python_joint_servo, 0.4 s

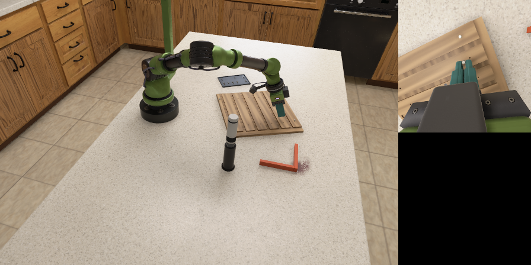R joints 37 58 68 99 -92 59 32, 513 80 55, 35 6 -93, 18 -98 0, 6. Camera 465 -931 772, -22 72 -66, 95 30 1
arm.servo_j([0.639, 1.011, 1.180, 1.734, -1.600, 1.038, 0.562])
arm.gripper.move(0.006)

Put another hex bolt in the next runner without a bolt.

arm.servo_j([0.646, 1.036, 1.159, 1.749, -1.675, 1.005, 0.661])
arm.gripper.move(0.000)
